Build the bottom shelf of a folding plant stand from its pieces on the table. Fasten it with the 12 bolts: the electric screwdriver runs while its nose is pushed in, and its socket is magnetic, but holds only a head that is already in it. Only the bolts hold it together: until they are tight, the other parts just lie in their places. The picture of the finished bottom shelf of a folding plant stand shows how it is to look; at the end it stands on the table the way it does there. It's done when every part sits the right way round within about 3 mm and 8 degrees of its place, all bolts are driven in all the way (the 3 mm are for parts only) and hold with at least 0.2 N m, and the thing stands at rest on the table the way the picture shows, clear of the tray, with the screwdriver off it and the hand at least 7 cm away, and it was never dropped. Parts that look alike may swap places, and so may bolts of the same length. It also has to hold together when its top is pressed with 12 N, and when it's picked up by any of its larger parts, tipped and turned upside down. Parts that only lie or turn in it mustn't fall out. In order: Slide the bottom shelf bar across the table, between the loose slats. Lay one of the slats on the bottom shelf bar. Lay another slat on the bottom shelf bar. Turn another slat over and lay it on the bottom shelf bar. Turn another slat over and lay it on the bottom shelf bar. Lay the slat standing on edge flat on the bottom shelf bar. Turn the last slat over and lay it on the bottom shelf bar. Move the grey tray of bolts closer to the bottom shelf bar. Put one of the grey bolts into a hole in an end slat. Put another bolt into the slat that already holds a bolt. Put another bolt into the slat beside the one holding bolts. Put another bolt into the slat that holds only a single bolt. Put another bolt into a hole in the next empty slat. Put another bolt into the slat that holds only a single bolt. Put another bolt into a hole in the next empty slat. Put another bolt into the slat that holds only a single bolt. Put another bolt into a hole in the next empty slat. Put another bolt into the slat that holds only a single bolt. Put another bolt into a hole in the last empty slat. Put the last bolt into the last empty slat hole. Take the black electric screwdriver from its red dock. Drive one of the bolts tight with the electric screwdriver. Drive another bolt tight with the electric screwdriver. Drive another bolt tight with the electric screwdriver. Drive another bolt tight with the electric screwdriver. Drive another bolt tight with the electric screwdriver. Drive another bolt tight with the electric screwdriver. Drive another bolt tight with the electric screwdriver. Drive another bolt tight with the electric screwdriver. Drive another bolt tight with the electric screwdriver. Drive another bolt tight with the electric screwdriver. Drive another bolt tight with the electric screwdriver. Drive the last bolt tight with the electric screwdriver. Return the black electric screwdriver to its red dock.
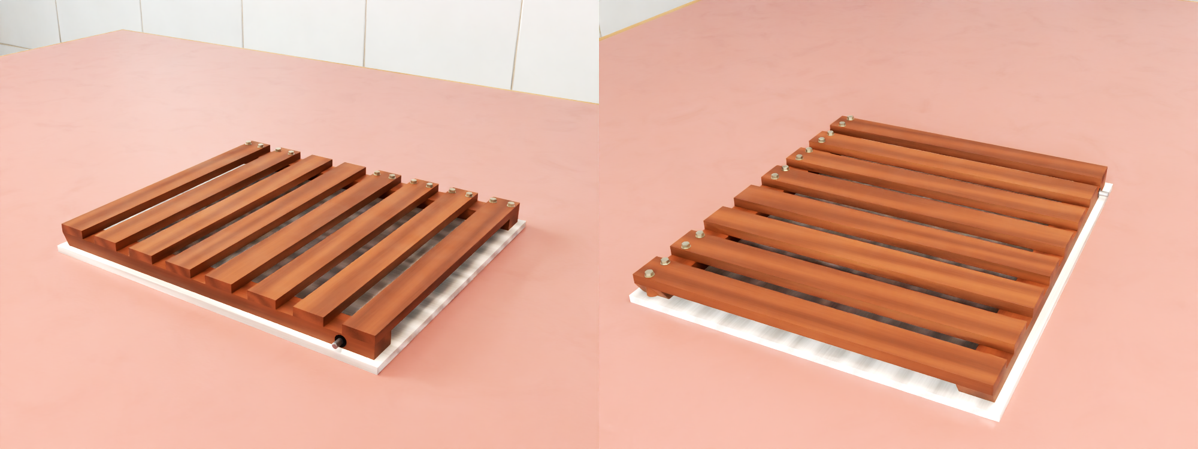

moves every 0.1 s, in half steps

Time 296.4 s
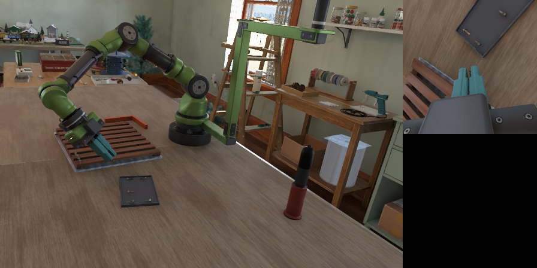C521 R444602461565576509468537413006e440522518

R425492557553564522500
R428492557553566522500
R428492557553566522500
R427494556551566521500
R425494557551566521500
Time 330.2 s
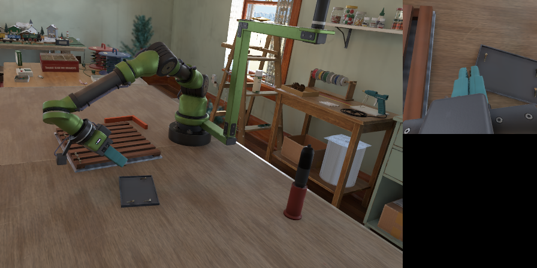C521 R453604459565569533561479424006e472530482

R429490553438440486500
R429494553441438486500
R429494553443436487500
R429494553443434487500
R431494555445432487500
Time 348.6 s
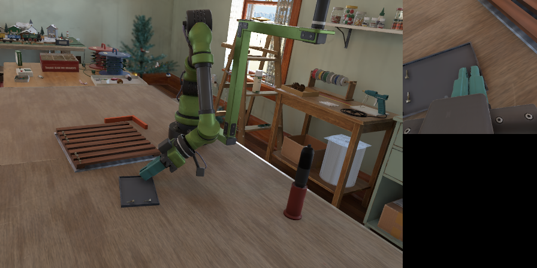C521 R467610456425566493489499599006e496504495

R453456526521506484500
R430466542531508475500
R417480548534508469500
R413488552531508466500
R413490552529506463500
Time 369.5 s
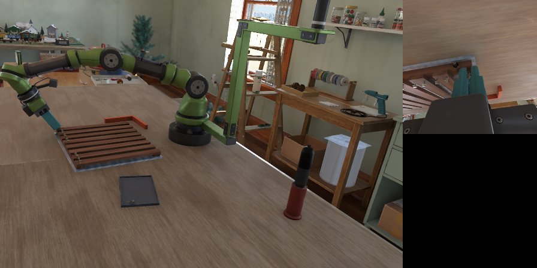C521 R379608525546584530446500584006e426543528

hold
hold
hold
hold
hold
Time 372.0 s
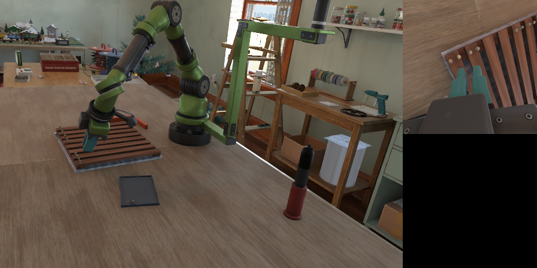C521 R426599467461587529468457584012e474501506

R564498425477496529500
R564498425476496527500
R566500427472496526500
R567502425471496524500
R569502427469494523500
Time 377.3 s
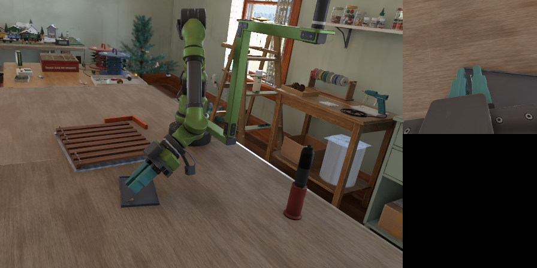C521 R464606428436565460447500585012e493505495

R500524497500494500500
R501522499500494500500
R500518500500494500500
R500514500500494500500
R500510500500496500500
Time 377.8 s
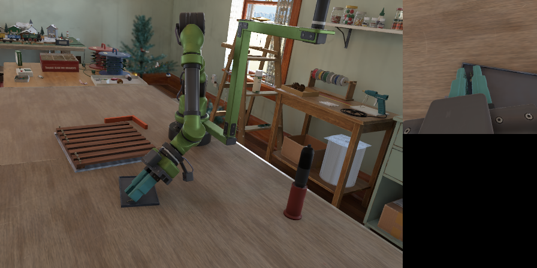C521 R464611427438565456442500581012e493508492

R500506500500498500488
hold
hold
hold
hold
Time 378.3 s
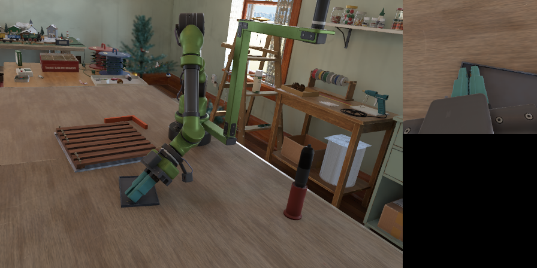C521 R464612427439565455441500581007e493508492

hold
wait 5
Re482502501
hold
R499484501
R497464506503500500500
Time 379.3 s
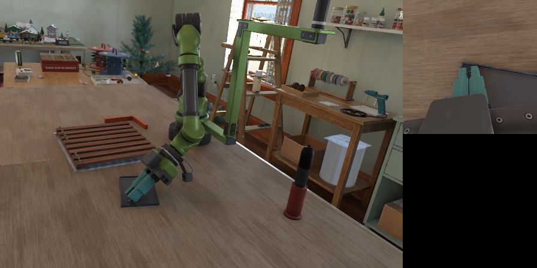C521 R464611427439565455441500581006e490507493

R478456523514504498500
R455462546527508497500
R442472564534508496500
R436484572539508492500
R433492575539508489500
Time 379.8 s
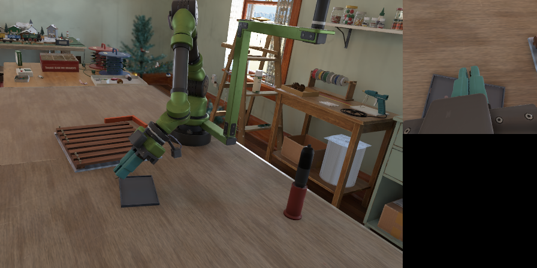C521 R452602440439576476445482582006e486499504

R431494573537508488500
R433494575536506483500
R434494573535506482500
R434496573534506480500
R431496576532504476500
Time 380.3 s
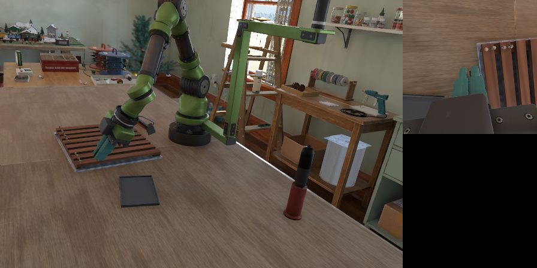C521 R434600460451587507446464576006e475497511

R431494576530504473500
R430496574527504473500
R433496575523502471500
R433496575521502470500
R434496573518502470500
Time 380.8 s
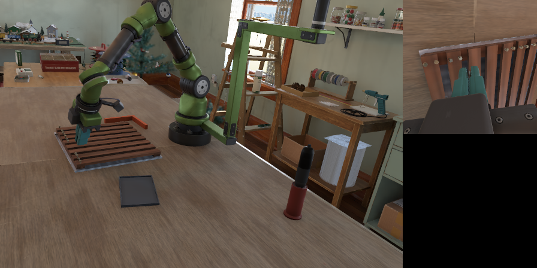C521 R415599480476592530439462569006e462501516

R436498575516502467500e441530521
R436498575513502467500
R437496573510502467500
R437496573507502466500
R437494573504502466500
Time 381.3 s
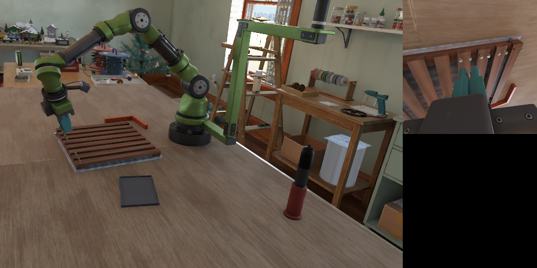C521 R399598498504591540431473567006e447511521

R438496572502504466500
R438498572499504466500
R444508567497502470500
R453518556496502474500
R470528535498502483500
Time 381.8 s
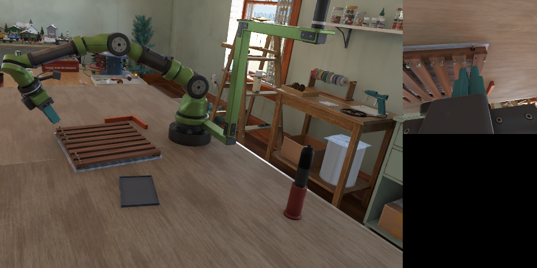C521 R381599518535585539429497570006e431532524

R487534515499500493500
R496526504
hold
hold
hold
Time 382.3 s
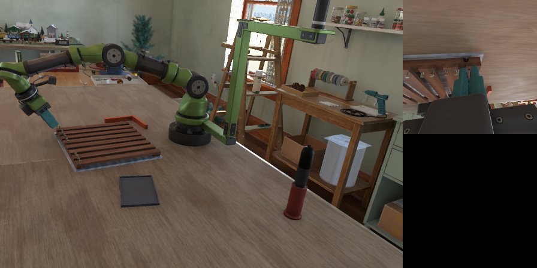C521 R379604519537584538429500570006e429538524

hold
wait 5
R501500501
R507504505
R514506506
R513506505
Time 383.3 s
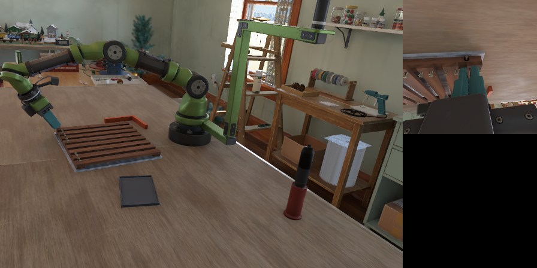C521 R381605520537584539428500570006e429536525

R508506503
R506506503
R501506501
R500506500
R500508500
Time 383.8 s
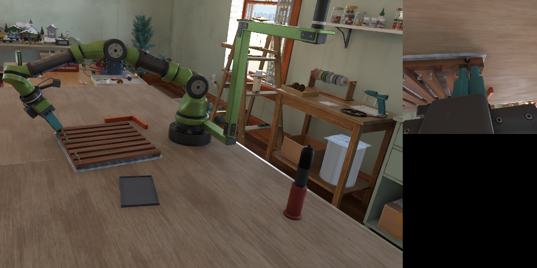C521 R382607521537584539429500570006e430535526

R500506500
R500508500
hold
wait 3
Re502502490
R500506500
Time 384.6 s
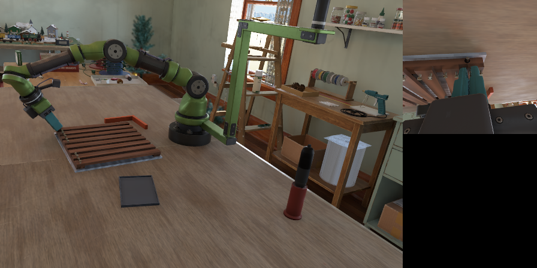C521 R382607521538584539429500570006e430535525

R500502500
R500498500
R499496499
hold
R500502500
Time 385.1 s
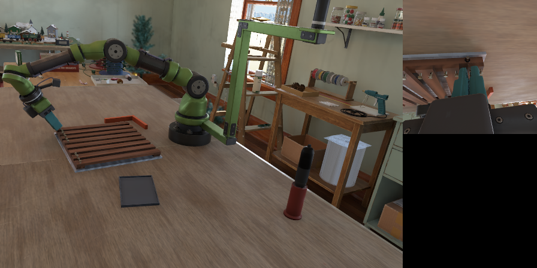C521 R382606521537584538429500570006e430535524

R500504500
R500506500
hold
R500506500
R500508500
hold
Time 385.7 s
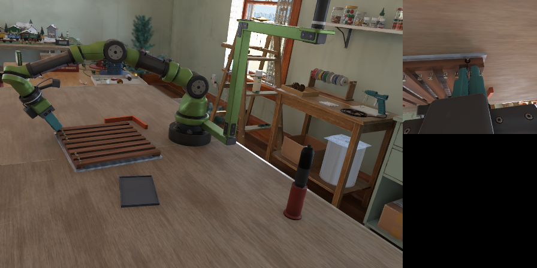C521 R382607521538584539429500570006e430535524

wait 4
R500504500
R500500500
R500498500
R499496501
R499498501
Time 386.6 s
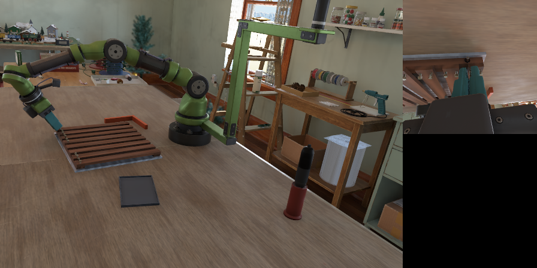C521 R382606521537584539428500570006e430535524

R499502501
R500504500
R500506500
hold
R500504500
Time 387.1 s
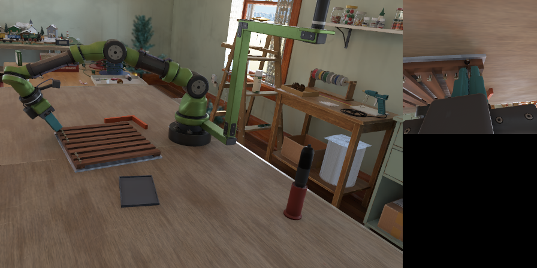C521 R382608521537584539428500570006e430535524

hold
R500502500
hold
hold
hold
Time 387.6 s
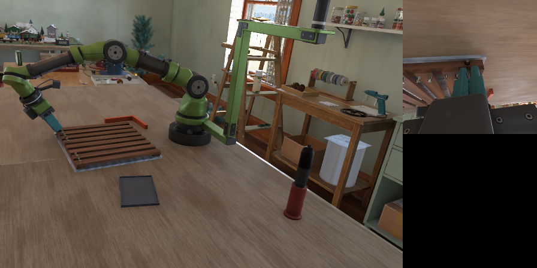C521 R382608521537584539428500570006e430535524

Re505504479
Re505504479
Re505504479
Re505504479
Re505504479
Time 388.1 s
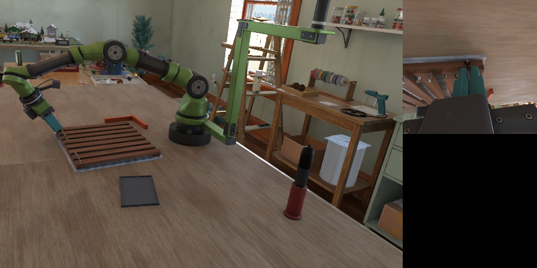C521 R382608521537584539429500570006e430535524

Re505504479
Re505504479
Re505504479
Re505504479
Re505504479
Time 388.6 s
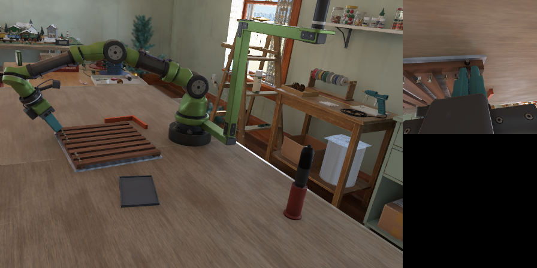C521 R382608521537584539429500570006e430535524

Re505504479
Re505504479
Re505504479
Re505504479
Re505504479
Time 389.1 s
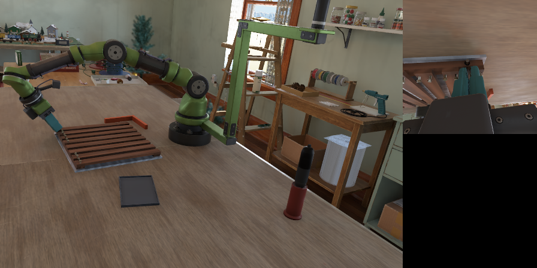C521 R382608521537584539429500570006e430535524

Re505504479
Re505504479
Re505504479
Re505504479
Re505504479
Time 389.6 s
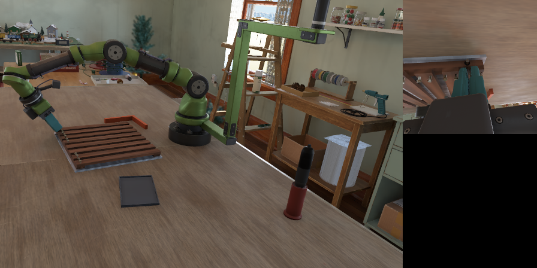C521 R382608521537584539429500570006e430535524

Re505504479
Re505504479
Re505504479
Re505504479
Re505504479
Re505504479
Re505504479
Re505504479
Re505504479
Re505504479
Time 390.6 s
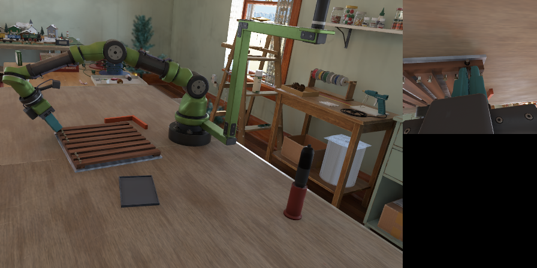C521 R382608521537584539429500570006e430535524

Re505504479
Re505504479
Re505504479
Re505504479
Re505504479
Re505504479
Re505504479
Re505504479
Re505504479
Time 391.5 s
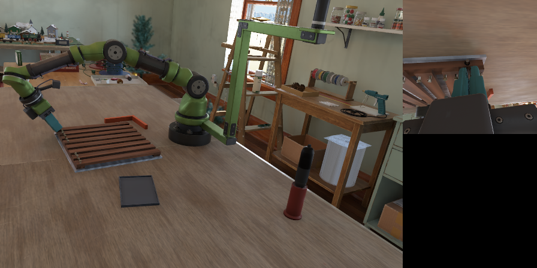C521 R382608521537584539429500570006e430535524

Re505504479
Re505504479
Re505504479
Re505504479
Re505504479
Re505504479
Re505504479
Re505504479
Re505504479
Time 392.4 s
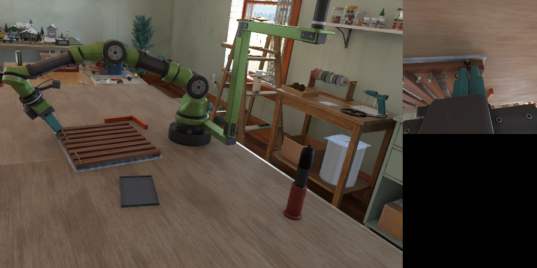C521 R382608521537584539429500570006e430535524

Re505504479
Re505504479
Re505504479
Re505504479
Re505504479
Re505504479
Re505504479
Re505504479
Re505504479
Re505504479
Re505504479
Re505504479
Re505504479
Re505504479
Re505504479
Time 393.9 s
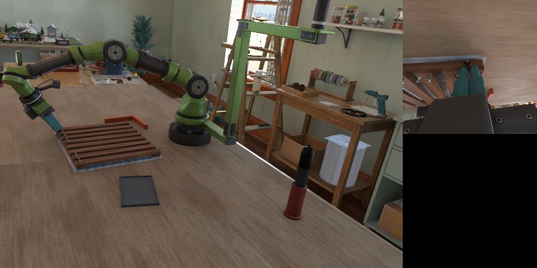C521 R382608521537584539429500570006e430535524

Re505504479
Re505504479
Re505504479
Re505504479
Re505504479
Re505504479
Re505504479
Re505504479
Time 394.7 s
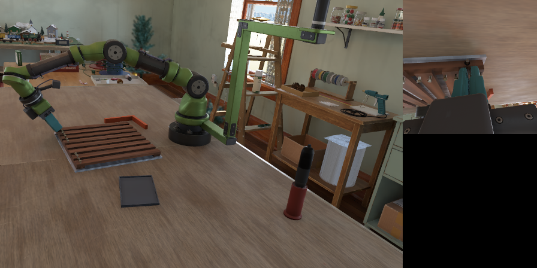C521 R382608521537584539429500570006e430535524

Re505504479
Re505504479
Re505504479
Re505504479
Re505504479
Re505504479
Re505504479
Re505504479
Re505504479
Re505504479
Re505504479
Re505504479
Re505504479
Re505504479
Re505504479
Re505504479
Re505504479
Re505504479
Re505504479
Re505504479
Re505504479
Re505504479
Re505504479
Re505504479
Re505504479
Re505504479
Re505504479
Re505504479
Re505504479
Re505504479
Re505504479
Re505504479
Re505504479
Re505504479
Re505504479
Re505504479
Re505504479
Re505504479
Re505504479
Re505504479
Re505504479
Re505504479
Re505504479
Re505504479
Re505504479
Re505504479
Re505504479
Re505504479
Re505504479
Re505504479
Re505504479
Re505504479
Re505504479
Re505504479
Re505504479
Re505504479
Re505504479
Re505504479
Re505504479
Re505504479
Re505504479
Re505504479
Re505504479
Re505504479
Re505504479
Re505504479
Re505504479
Re505504479
Re505504479
Re505504479
Re505504479
Re505504479
Re505504479
Re505504479
Re505504479
Re505504479
Re505504479
Re505504479
Re505504479
Re505504479
Re505504479
Re505504479
Re505504479
Re505504479
Re505504479
Re505504479
Re505504479
Re505504479
Re505504479
Re505504479
Re505504479
Re505504479
Re505504479
Re505504479
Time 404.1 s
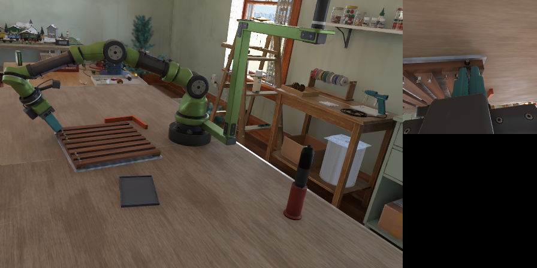C521 R382608521537584539429500570006e430535524

Re505504479
Re505504479
Re505504479
Re505504479
Re505504479
Re505504479
Re505504479
Re505504479
Re505504479
Re505504479
Re505504479
Re505504479
Re505504479
Re505504479
Re505504479
Re505504479
Re505504479
Re505504479
Re505504479
Re505504479
Re505504479
Re505504479
Re505504479
Re505504479
Re505504479
Re505504479
Re505504479
Re505504479
Re505504479
Re505504479
Re505504479
Re505504479
Re505504479
Re505504479
Re505504479
Re505504479
Re505504479
Re505504479
Re505504479
Re505504479
Re505504479
Re505504479
Re505504479
Re505504479
Re505504479
Re505504479
Re505504479
Re505504479
Re505504479
Re505504479
Re505504479
Re505504479
Re505504479
Re505504479
Re505504479
Re505504479
Re505504479
Re505504479
Re505504479
Re505504479
Re505504479
Re505504479
Re505504479
Re505504479
Re505504479
Re505504479
Re505504479
Re505504479
Re505504479
Re505504479
Re505504479
Re505504479
Re505504479
Re505504479
Re505504479
Re505504479
Re505504479
Re505504479
Re505504479
Re505504479
Re505504479
Re505504479
Re505504479
Re505504479
Re505504479
Re505504479
Re505504479
Re505504479
Re505504479
Re505504479
Re505504479
Re505504479
Re505504479
Re505504479
Re505504479
Re505504479
Re505504479
Re505504479
Re505504479
Re505504479
Re505504479
Re505504479
R500500500500500500514e505504479
R500500500500500500504e505504479
Re505504479
Re505504479
Re505504479
